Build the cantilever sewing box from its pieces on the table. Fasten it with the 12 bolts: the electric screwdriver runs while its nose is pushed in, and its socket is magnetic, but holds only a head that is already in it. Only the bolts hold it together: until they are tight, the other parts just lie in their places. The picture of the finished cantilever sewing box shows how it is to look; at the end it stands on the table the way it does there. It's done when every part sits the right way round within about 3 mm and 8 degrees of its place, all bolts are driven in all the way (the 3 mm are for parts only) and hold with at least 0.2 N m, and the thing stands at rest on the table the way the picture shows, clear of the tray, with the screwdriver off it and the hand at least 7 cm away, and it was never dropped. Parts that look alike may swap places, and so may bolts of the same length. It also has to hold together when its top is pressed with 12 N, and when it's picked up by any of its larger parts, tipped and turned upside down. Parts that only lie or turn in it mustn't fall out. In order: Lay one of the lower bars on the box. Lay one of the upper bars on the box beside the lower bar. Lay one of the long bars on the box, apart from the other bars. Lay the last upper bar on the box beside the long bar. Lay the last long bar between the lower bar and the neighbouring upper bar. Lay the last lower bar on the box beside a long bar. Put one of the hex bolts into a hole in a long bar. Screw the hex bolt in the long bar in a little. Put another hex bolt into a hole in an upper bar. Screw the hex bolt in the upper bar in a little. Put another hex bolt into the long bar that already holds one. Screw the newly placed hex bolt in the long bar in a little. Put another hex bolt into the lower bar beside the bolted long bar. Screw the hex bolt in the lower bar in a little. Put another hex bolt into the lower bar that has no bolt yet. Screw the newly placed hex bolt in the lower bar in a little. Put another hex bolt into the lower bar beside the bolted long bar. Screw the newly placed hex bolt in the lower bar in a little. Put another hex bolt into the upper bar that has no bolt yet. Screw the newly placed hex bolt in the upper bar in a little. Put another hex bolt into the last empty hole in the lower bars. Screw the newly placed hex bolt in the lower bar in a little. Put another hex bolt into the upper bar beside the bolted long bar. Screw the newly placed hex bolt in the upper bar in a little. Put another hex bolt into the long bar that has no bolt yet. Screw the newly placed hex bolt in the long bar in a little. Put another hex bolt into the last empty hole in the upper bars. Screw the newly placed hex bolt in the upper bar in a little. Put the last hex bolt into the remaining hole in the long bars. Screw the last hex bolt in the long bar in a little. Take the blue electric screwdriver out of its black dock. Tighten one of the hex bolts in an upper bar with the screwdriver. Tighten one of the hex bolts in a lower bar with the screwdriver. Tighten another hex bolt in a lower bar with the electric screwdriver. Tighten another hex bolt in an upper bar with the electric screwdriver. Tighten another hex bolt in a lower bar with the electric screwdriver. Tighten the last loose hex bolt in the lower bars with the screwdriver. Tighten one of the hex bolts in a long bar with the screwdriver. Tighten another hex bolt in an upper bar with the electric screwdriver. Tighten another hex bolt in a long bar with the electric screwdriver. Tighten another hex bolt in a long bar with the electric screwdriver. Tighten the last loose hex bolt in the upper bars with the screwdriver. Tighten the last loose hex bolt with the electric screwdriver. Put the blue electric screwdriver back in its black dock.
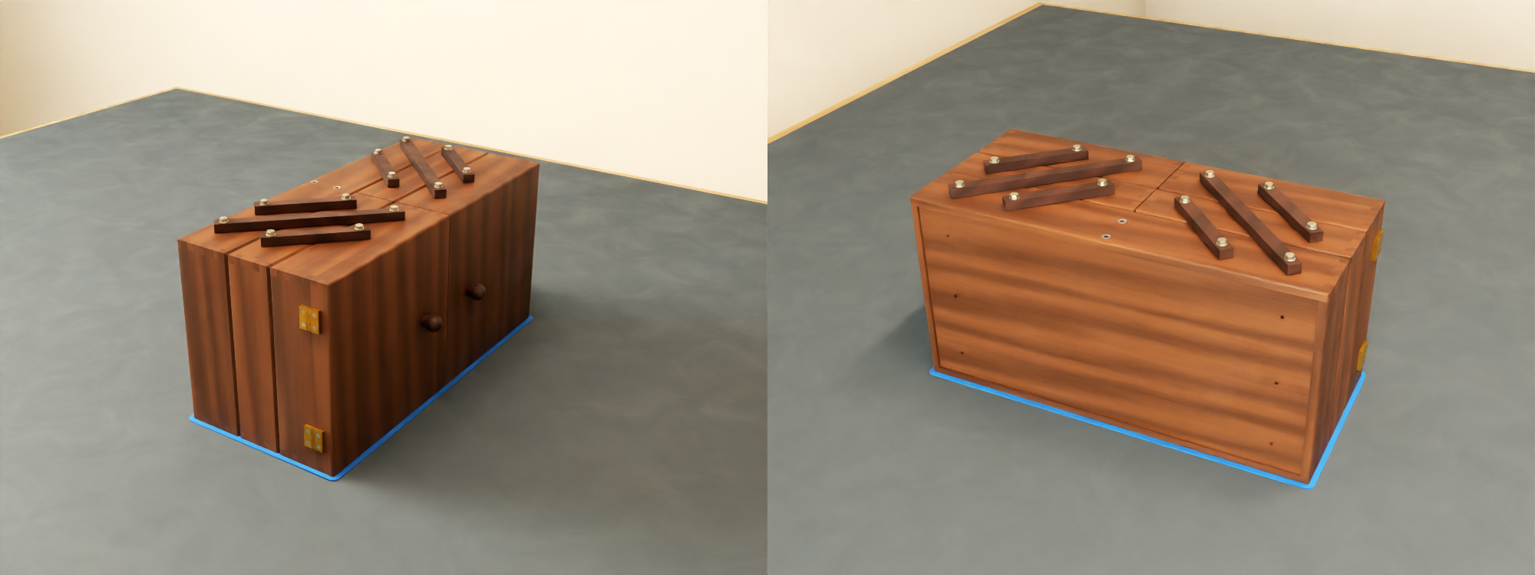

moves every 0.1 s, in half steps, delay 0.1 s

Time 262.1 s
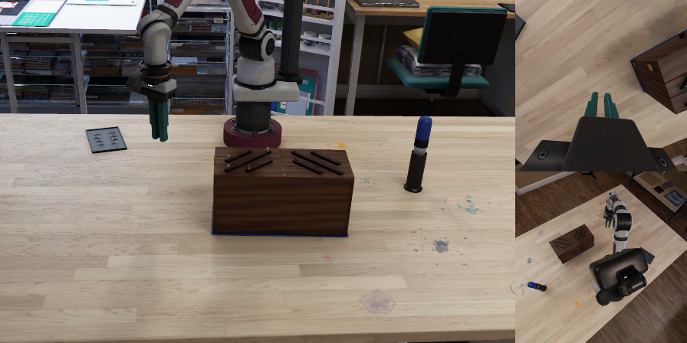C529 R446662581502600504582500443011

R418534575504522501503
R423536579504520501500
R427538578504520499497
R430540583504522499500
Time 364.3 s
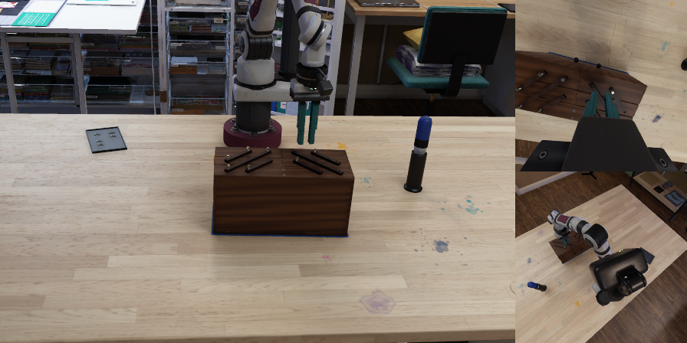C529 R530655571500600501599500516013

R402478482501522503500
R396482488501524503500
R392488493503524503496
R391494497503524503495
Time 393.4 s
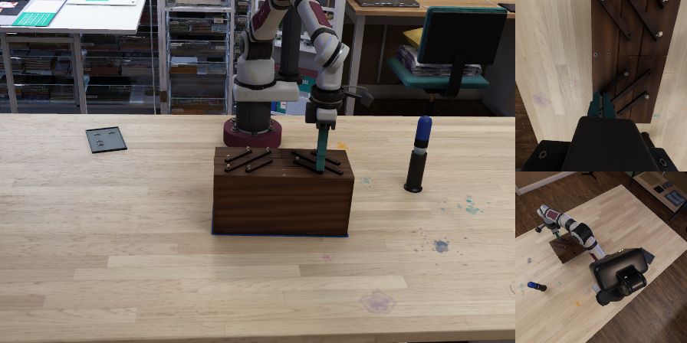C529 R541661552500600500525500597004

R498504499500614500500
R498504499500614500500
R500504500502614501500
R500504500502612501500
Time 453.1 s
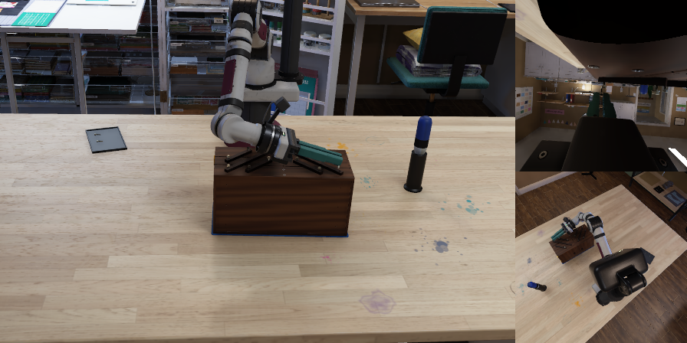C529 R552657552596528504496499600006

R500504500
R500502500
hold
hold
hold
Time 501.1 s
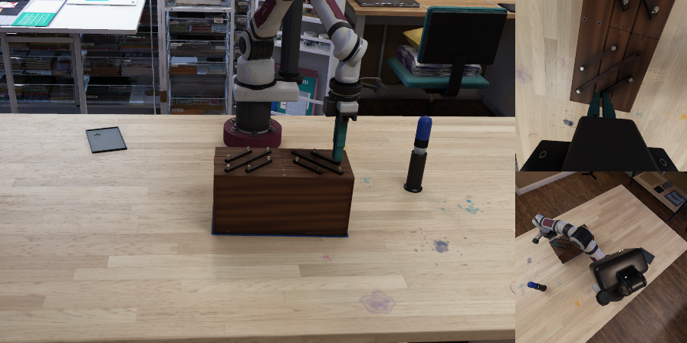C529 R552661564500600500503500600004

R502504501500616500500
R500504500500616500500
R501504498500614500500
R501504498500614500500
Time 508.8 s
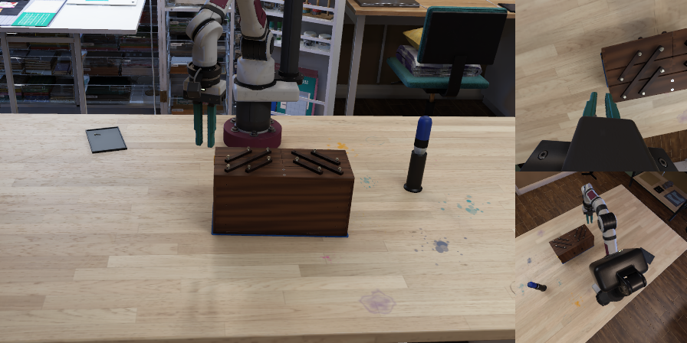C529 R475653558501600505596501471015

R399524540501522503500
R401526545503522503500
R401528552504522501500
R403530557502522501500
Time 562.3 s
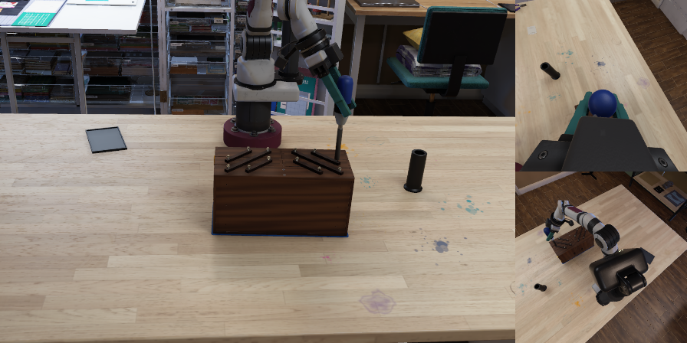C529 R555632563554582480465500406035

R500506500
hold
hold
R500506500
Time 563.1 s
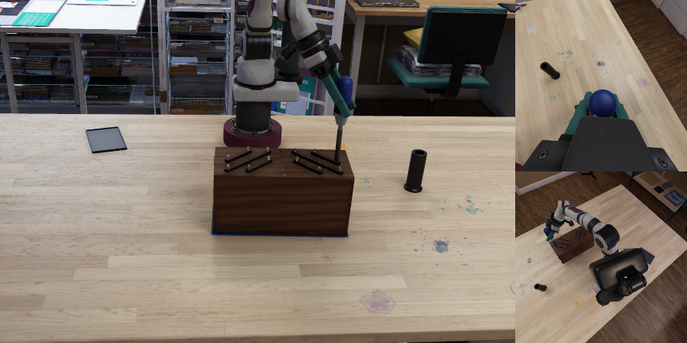C529 R555633563554582480465500406035

hold
R500506500
hold
R498506499
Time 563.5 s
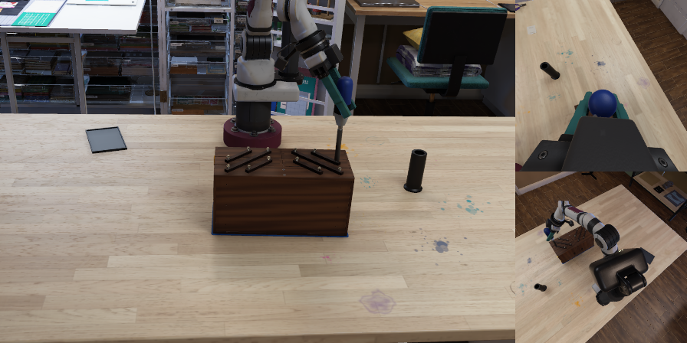C529 R555633563554582480465500406035

hold
hold
hold
R500506500
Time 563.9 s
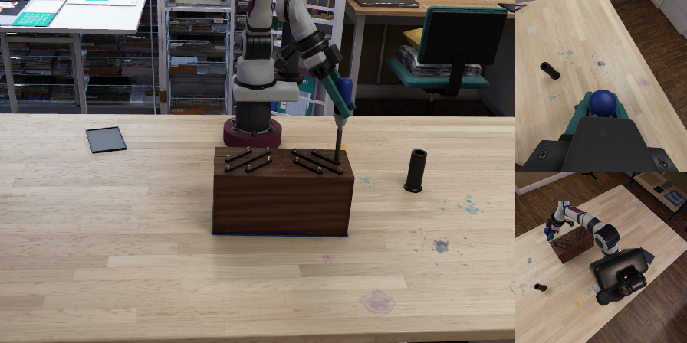C529 R555633563554581480465500406035

hold
R500506500
hold
hold
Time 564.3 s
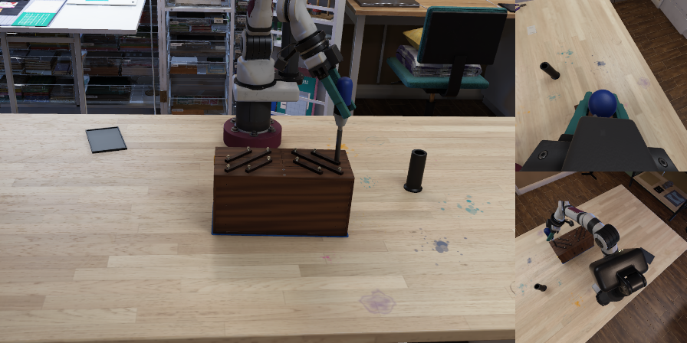C529 R555633563554582480465500406035

hold
hold
hold
hold
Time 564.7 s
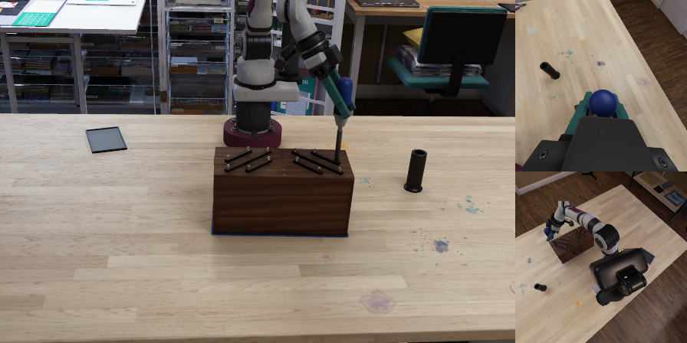C529 R555633563554582480465500406035

hold
hold
hold
hold
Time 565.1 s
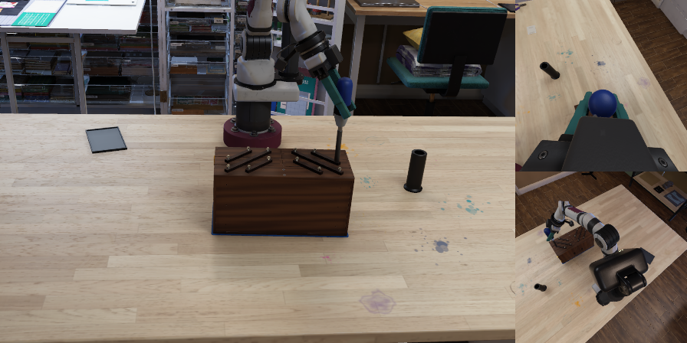C529 R555633563554582480465500406035

hold
hold
hold
hold
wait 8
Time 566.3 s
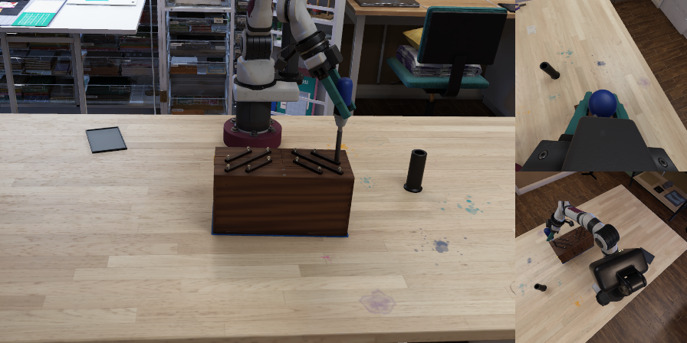C529 R555633563554582480465500406035

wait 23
R500502500
R500500500
R500496500
R500494500
R500492500
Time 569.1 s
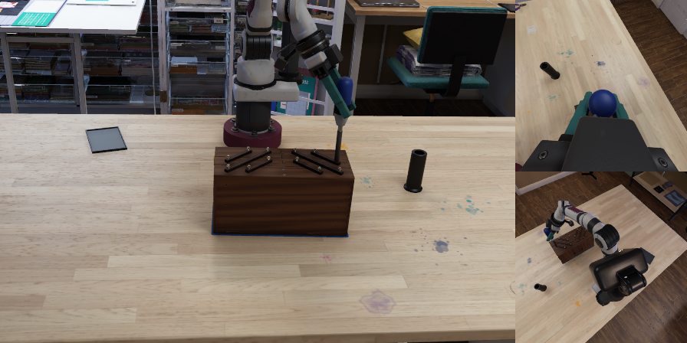C529 R555633563554582480465500406035

R498488499
R497490501
hold
R500498500
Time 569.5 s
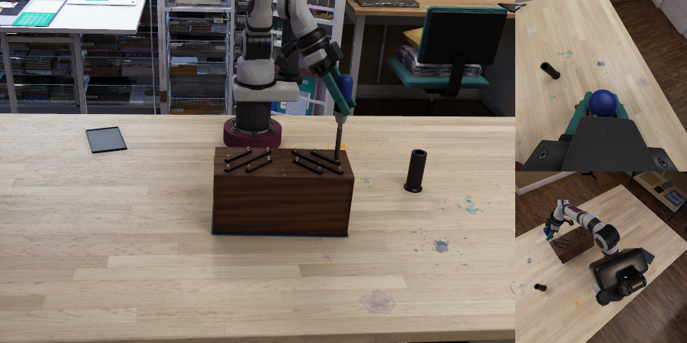C529 R555632563554582480465500406035

hold
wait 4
R500500500
R501504503
hold
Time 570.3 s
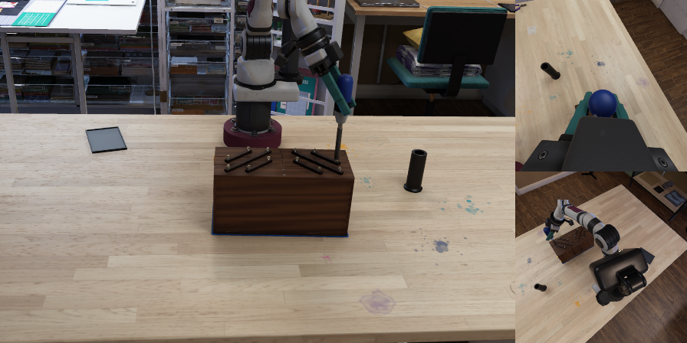C529 R555632563554582480465500406035

R498500499
hold
R499498497
R501498498
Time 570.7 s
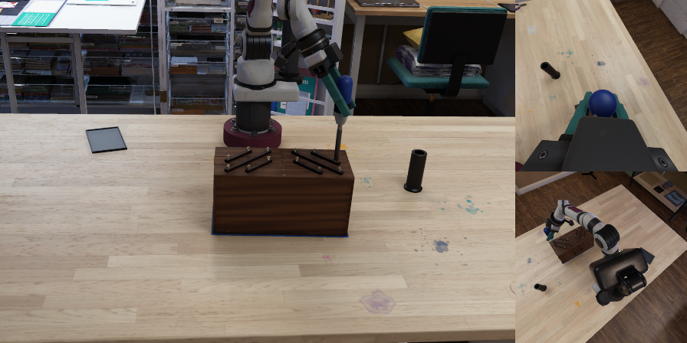C529 R555632563554582480465500406035

R502498501
hold
R500500500
R498502499
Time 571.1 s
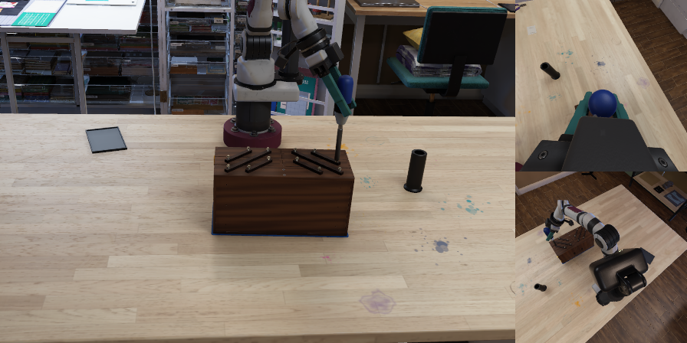C529 R555632563554582480465500406035

R497502501
R499502502
hold
R500500500
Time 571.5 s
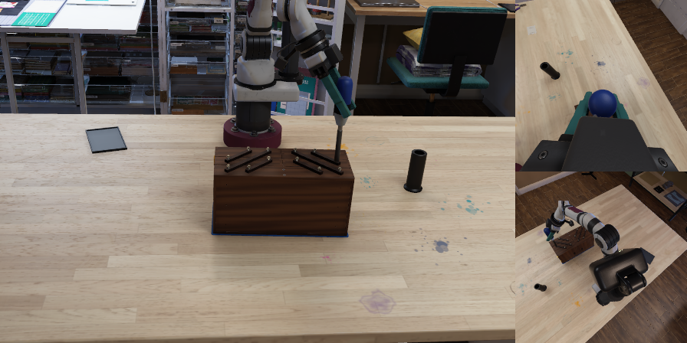C529 R555633563554582480465500406035

hold
hold
hold
hold
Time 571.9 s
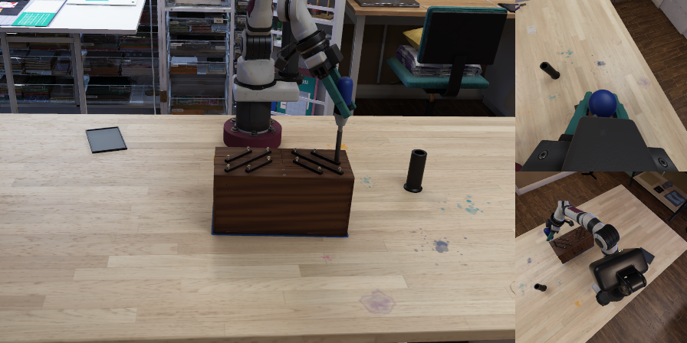C529 R555633563554582480465500406035

R498500499
hold
R500502500
hold
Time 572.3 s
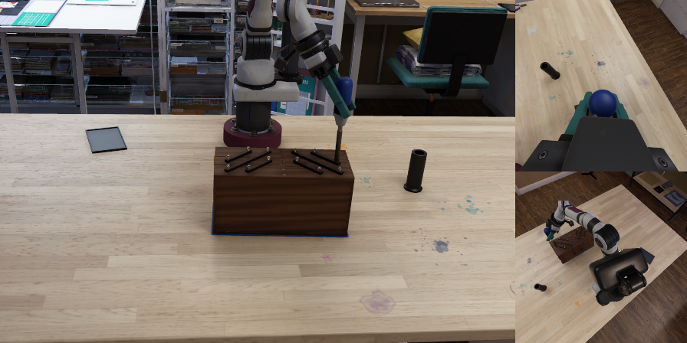C529 R555633563554582480465500406035

hold
hold
hold
R500504500
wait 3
R500504500
hold
R500506500
hold
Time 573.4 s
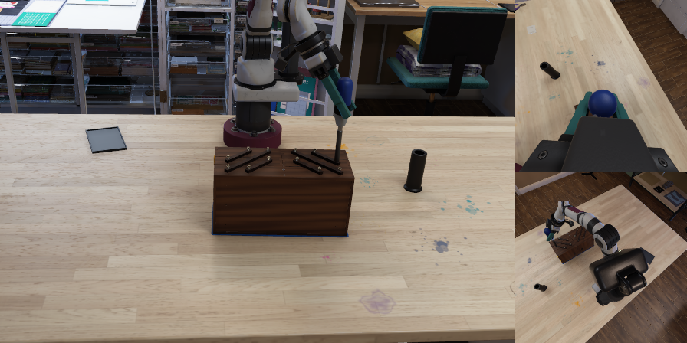C529 R555633563554582480465500406035

hold
R500506500
hold
hold
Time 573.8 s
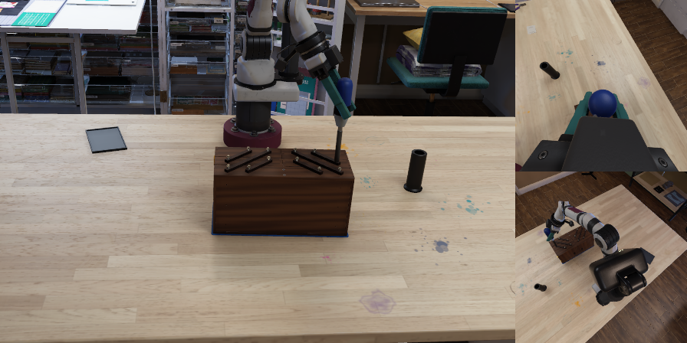C529 R555634563554582480465500406035

hold
hold
hold
hold
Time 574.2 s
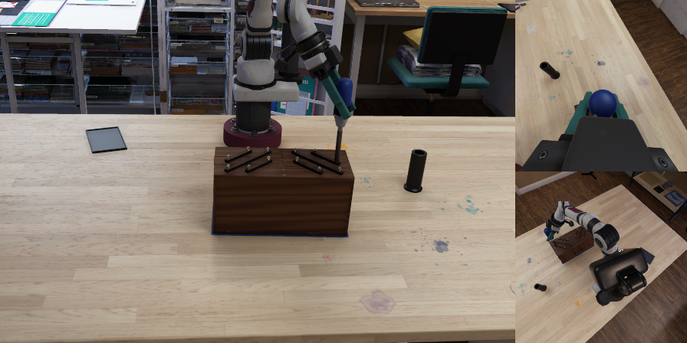C529 R555634563554582480465500406035

hold
hold
hold
hold
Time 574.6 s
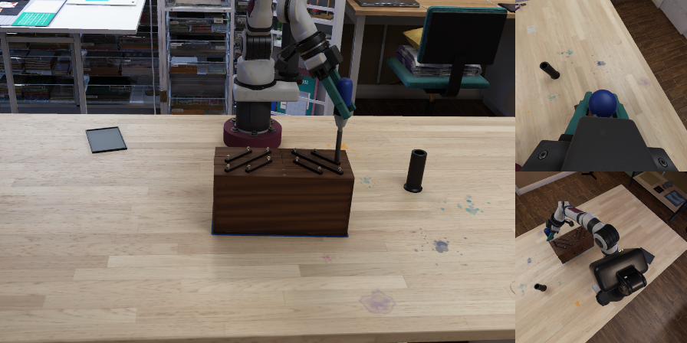C529 R555634563554582480465500406035

hold
hold
hold
hold
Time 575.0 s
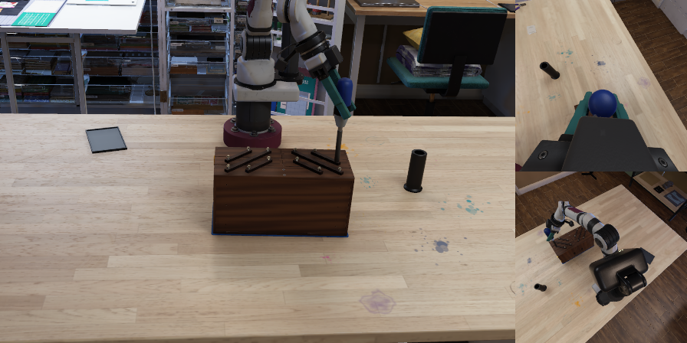C529 R555634563554582480465500406035

hold
R500502500
R500498500
R500494500
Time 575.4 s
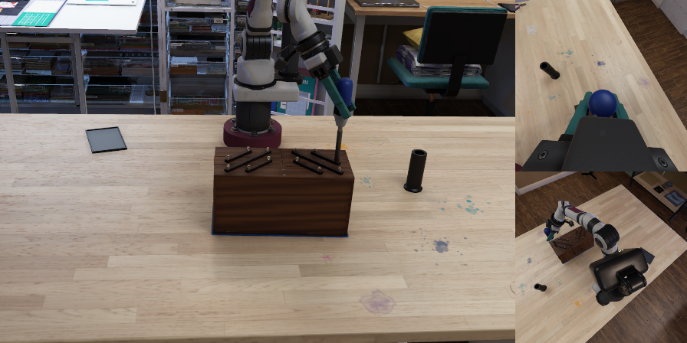C529 R555633563554582480465500406035

R498490499
R495480496
R488472487
R478472473
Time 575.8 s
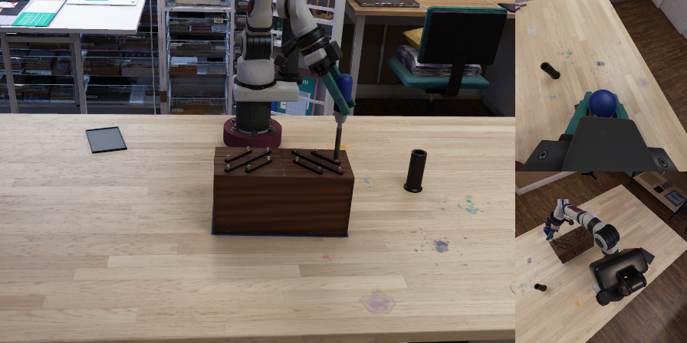C529 R554630562554582480465500406035

R467478463
R458484457
R459492460
R470498472
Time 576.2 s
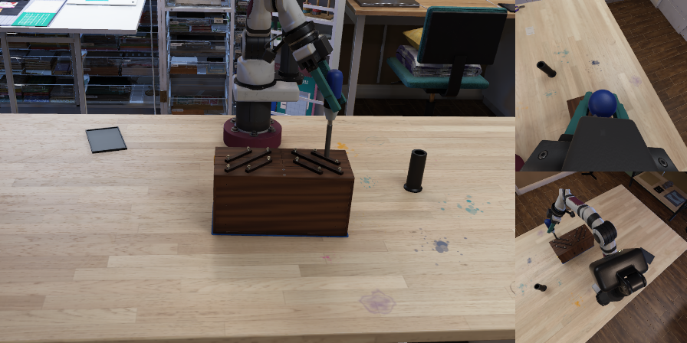C529 R546626554554582481465501406035

R483500483
hold
hold
hold
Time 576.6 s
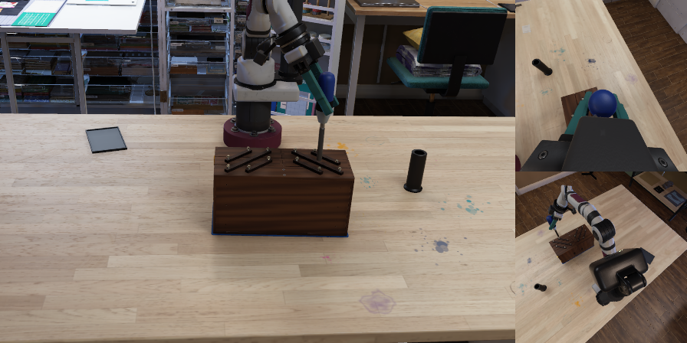C529 R544627551554582480465500406035

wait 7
R500504500
R502508501
R502512501
R498512499
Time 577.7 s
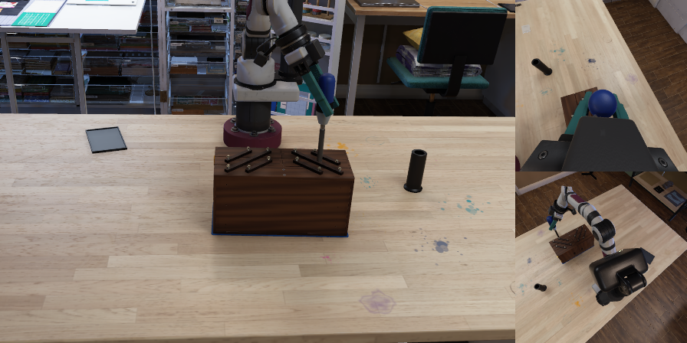C529 R544628551554582480465500406035

R498510499
R500508500
hold
R500504500
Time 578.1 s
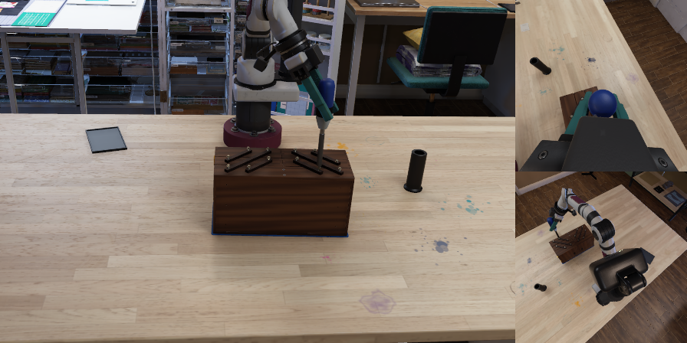C529 R544630551554582480465500406035

hold
R500504500
hold
R500504500
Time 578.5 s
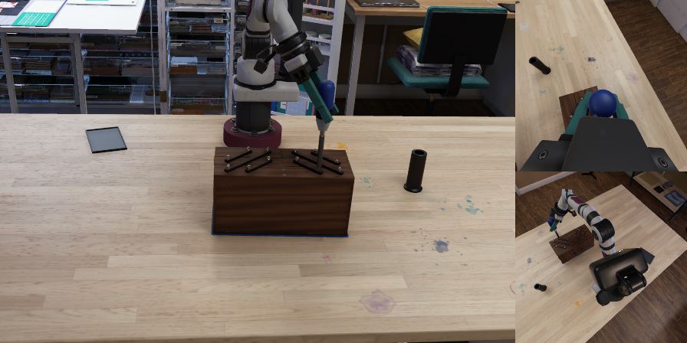C529 R544631551554582480465500406035

R500506500
hold
R500506500
R500508500
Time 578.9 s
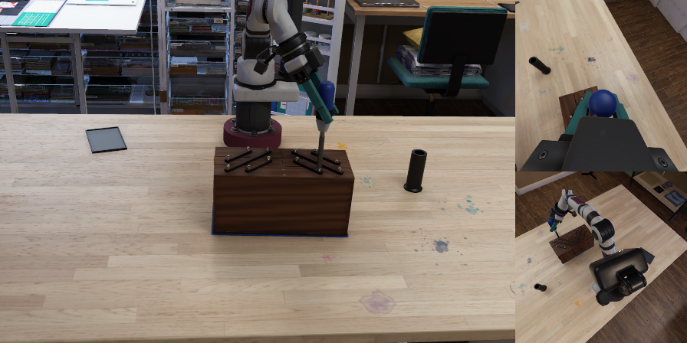C529 R544632551554582480465500406035

hold
hold
R501508498
R501508498
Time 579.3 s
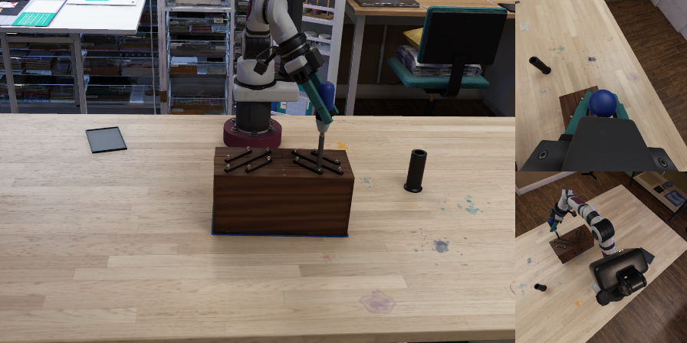C529 R544632552554582480465501406035

hold
hold
hold
R500506500
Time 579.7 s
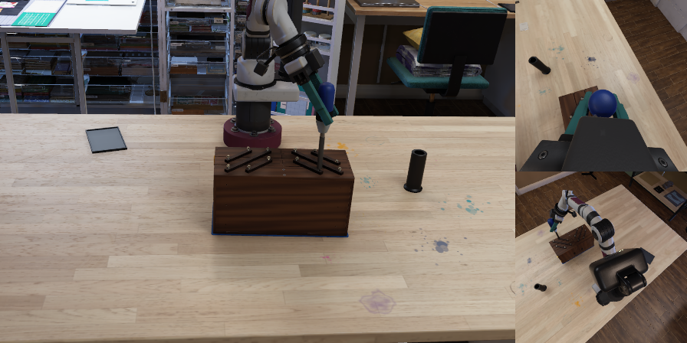C529 R544632551554582480465501406035

hold
hold
R500506500
hold
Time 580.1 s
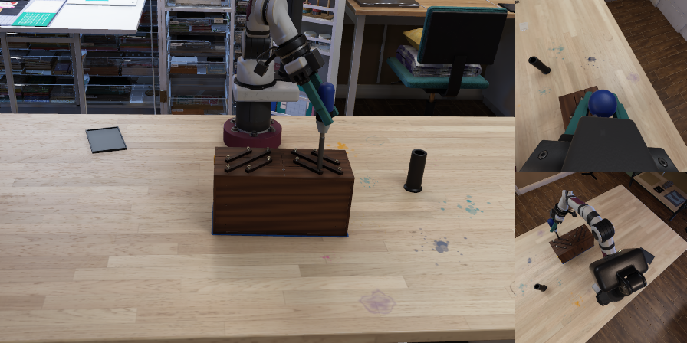C529 R544632551554582480465500406035

R500506500
hold
R500508500
hold
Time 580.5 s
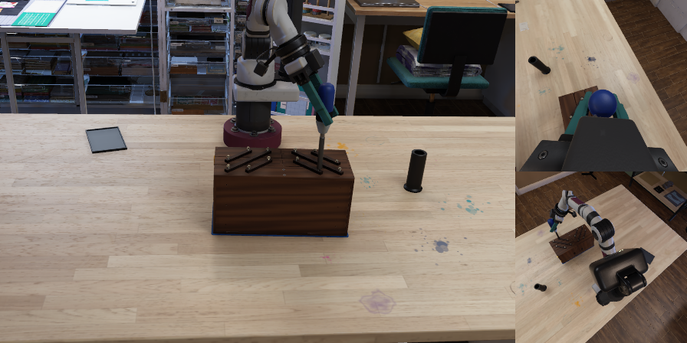C529 R544633551554582480465500406035

hold
R500508500
hold
hold
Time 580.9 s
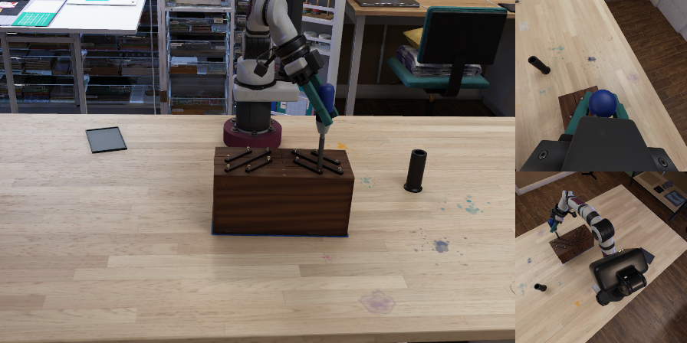C529 R544633552554582480465500406035

hold
hold
hold
hold
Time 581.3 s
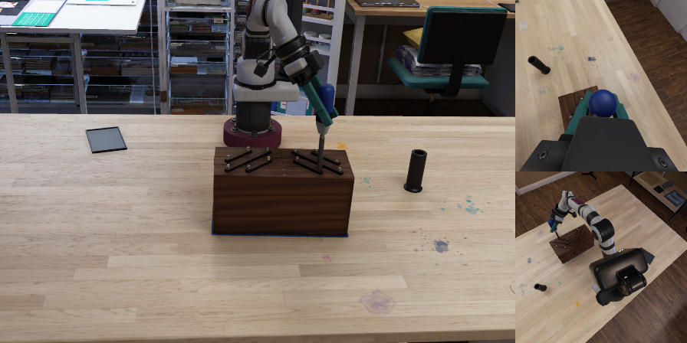C529 R544633552554582480465500406035

hold
hold
hold
R502506501
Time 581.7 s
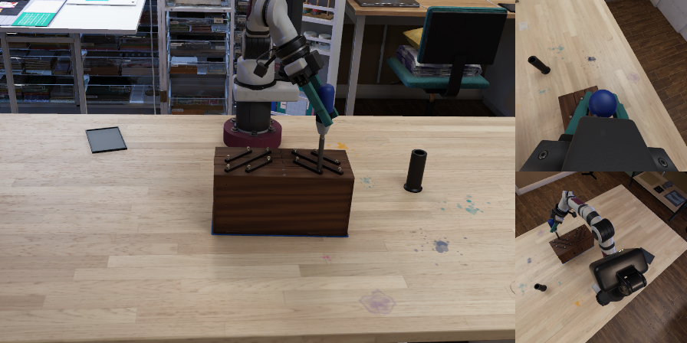C529 R544633552554582480465500406035

hold
R500506500
hold
hold
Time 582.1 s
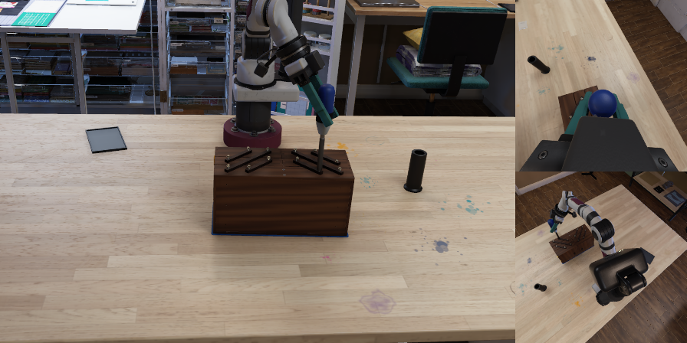C529 R544633552554582480465500406035

hold
hold
hold
hold
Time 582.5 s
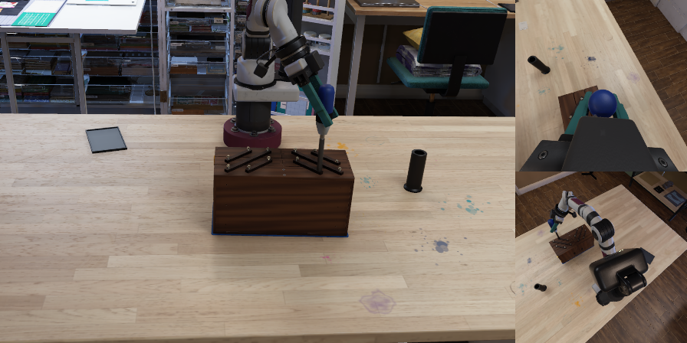C529 R544633552554582480465500406035

hold
hold
hold
hold
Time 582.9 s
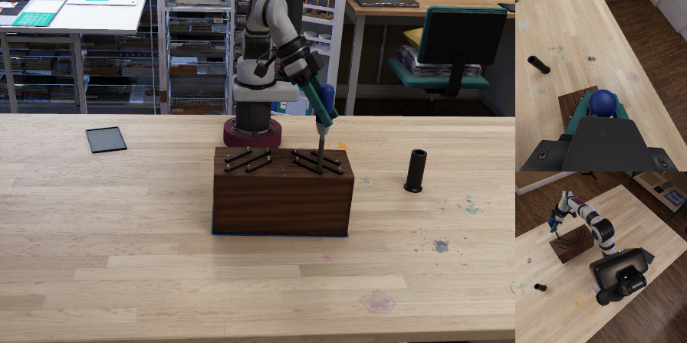C529 R544633552554582480465500406035

hold
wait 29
R500502500
R500498500
R500496500
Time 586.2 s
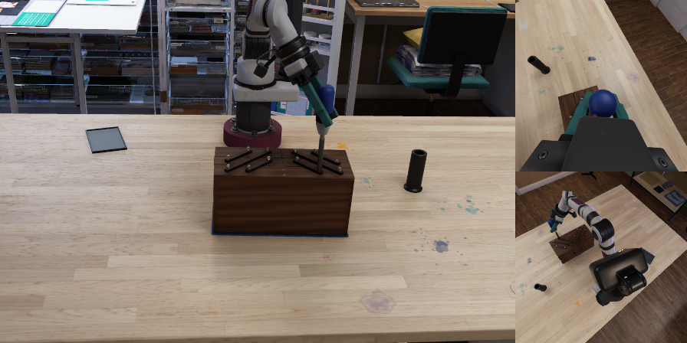C529 R544633552554582480465500406035

R500494500
R500490500
R500486500
hold
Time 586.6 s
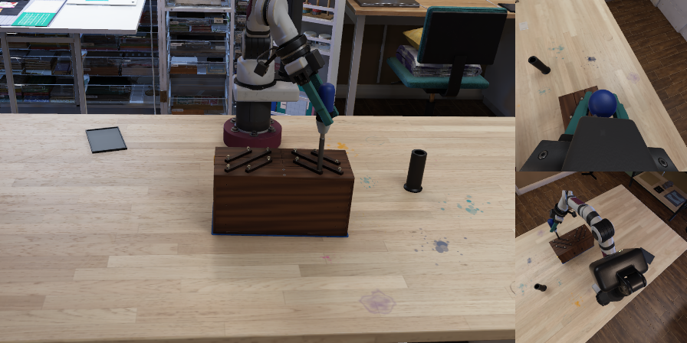C529 R544632551554582480465500406035

hold
hold
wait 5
R499500502
R499504502
